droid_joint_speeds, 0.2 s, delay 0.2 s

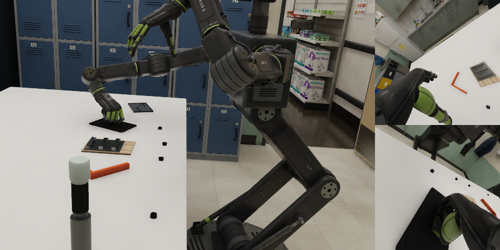R joints 69 20 -66 35 95 -106 -126, 526 -207 5, 0 1 -100, -78 63 0, 0, tips 18 39 105, 20 58 106, 6 44 64, -10 41 58, -22 41 52. L joints 92 49 -43 117 77 -116 55, 423 231 368, 0 0 -100, -100 0 0, 96, tips 15 12 123, 21 -106 124, 4 -106 125, -13 -107 122, -28 -104 102. Torso joints 347. Base. Camera 553 1269 507, -22 -92 -31, -98 21 7

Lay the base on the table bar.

[0.00, 0.02, 0.01, 0.04, 0.01, -0.01, 0.03, 1.00, 0.001, 0.005, -0.004, 0.000, 0.000, 0.000, 0.000, 0.000, 0.000, 0.002, 0.009, -0.005, 0.000, 0.000, 0.000, 0.00, 0.00, 0.00, 0.00, 0.00, 0.00, 0.00, 0.00, 0.000, 0.000, 0.000, 0.000, 0.000, 0.000, 0.000, 0.000, 0.000, 0.000, 0.000, 0.000, 0.000, 0.000, 0.000, 0.000, 0.000, 0.000, 0.00]
